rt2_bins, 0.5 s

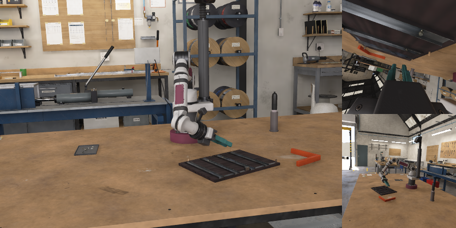R 370 77 66, -31 82 -48, -87 -45 -19, 16. Camera 1698 -378 447, -97 17 -18, 18 98 -3

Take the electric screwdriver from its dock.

0 120 161 142 128 68 170 191
